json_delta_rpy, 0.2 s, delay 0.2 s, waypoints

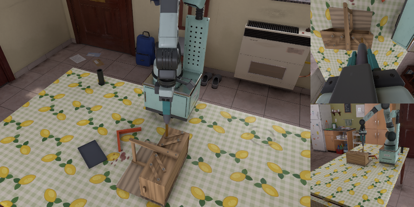R 323 103 1088, -1 1 -100, -96 -27 1, 32. Camera 1009 379 1735, -69 -33 -64, -42 91 -2

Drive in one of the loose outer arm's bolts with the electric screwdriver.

{"arm": {"position": {"x": 0.7, "y": -0.2, "z": -2.6}, "rotation": {"roll": -0.1, "pitch": -0.7, "yaw": -0.3}, "grip": 0.19}}
